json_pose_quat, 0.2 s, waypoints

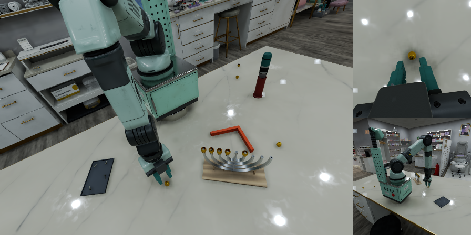R 345 -223 800, 13 0 -99, 4 -100 0, 29. Camera 637 -253 1330, -67 29 -68, 51 84 -15
{"arm": {"position": [0.345, -0.223, 0.800], "rotation": [0.001, -0.998, -0.018, -0.067], "gripper": 0.029}}

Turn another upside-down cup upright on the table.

{"arm": {"position": [0.346, -0.223, 0.789], "rotation": [0.003, -0.997, -0.014, -0.073]}}
